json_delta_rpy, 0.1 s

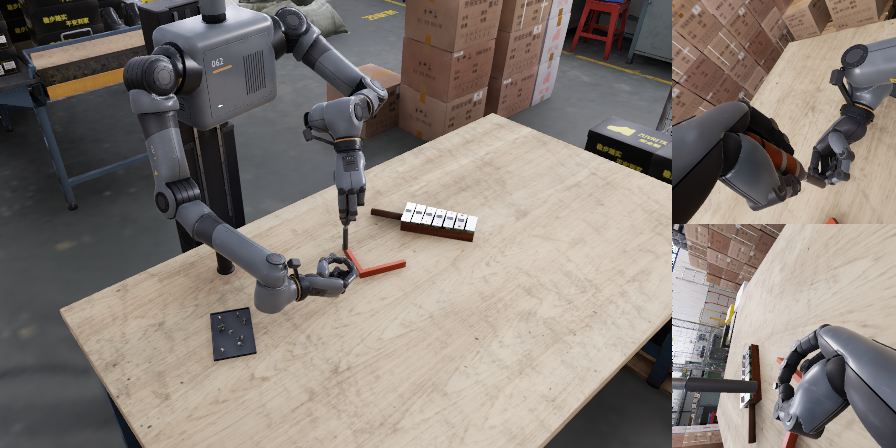R 548 -74 93, -32 94 8, 82 32 -48, 0, tips 18 41 107, 25 54 109, 6 44 67, -13 42 59. L 549 -71 239, -1 2 -100, -75 66 2, 21, tips 16 -27 123, 25 -65 124, 6 -65 125, -14 -43 56. Base. Camera 1245 -891 991, -53 60 -59, 75 66 -1

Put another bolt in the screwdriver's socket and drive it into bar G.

{"left": {"position": {"x": 1.1, "y": -2.2, "z": -4.5}, "grip": 0.07}}
